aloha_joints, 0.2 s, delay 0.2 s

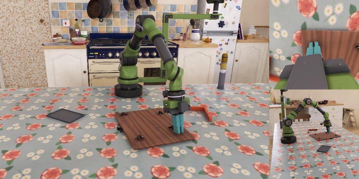R joints -15 45 3 85 -12 45 -19, 515 160 24, 19 9 -98, 41 -91 0, 6. Camera 1259 -83 433, -95 9 -31, 9 100 1
[-0.254, 0.788, 0.054, 1.480, -0.216, 0.777, -0.326, 0.06]

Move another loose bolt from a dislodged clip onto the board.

[-0.256, 0.757, 0.053, 1.474, -0.227, 0.820, -0.337, 0.00]
